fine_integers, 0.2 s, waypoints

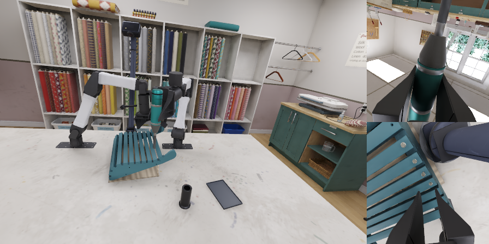R 58 51 134, 0 9 -100, -99 16 1, 24. L 427 142 336, 87 -49 -8, 49 87 0, 37. Camera 990 135 556, -91 18 -37, 15 98 11
5819,5148,13444,-19918,23490,1002,2412,42713,14200,33648,4176,16173,-3898,3727

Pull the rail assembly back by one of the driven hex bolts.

5964,5002,13567,-20032,23373,938,2412,42760,14155,33643,4099,16187,-3817,2763
